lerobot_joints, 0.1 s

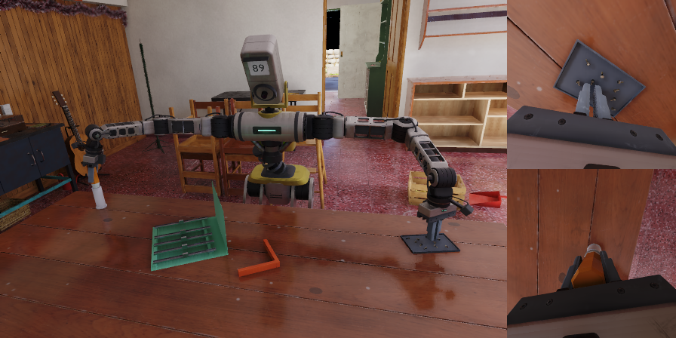R joints 98 94 -91 59 -103 83 -146, 287 -755 904, 9 -25 -96, -94 -34 1, 33. L joints 95 91 -111 79 -87 74 23, 331 597 786, 0 -1 -100, 57 -82 1, 8. Torso joints 324. Base. Camera 1347 304 1417, -89 -27 -37, -26 96 -6
{"right_j1.pos": 97.8, "right_j2.pos": 94.1, "right_j3.pos": -90.7, "right_j4.pos": 58.7, "right_j5.pos": -102.9, "right_j6.pos": 83.4, "right_j7.pos": -145.5, "right_grip.pos": 30, "left_j1.pos": 95.3, "left_j2.pos": 91.1, "left_j3.pos": -111.4, "left_j4.pos": 79.3, "left_j5.pos": -86.9, "left_j6.pos": 74.1, "left_j7.pos": 22.5, "left_grip.pos": 7, "t1.pos": 324.1, "forward.pos": 0.0, "left.pos": 0.0, "turn_left.pos": 0.0}

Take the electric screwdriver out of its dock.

{"right_j1.pos": 98.1, "right_j2.pos": 94.1, "right_j3.pos": -90.2, "right_j4.pos": 58.7, "right_j5.pos": -103.3, "right_j6.pos": 84.0, "right_j7.pos": -145.6, "right_grip.pos": 21, "left_j1.pos": 95.3, "left_j2.pos": 91.1, "left_j3.pos": -111.4, "left_j4.pos": 79.3, "left_j5.pos": -86.8, "left_j6.pos": 74.0, "left_j7.pos": 22.4, "left_grip.pos": 8, "t1.pos": 324.1, "forward.pos": 0.0, "left.pos": 0.0, "turn_left.pos": 0.0}
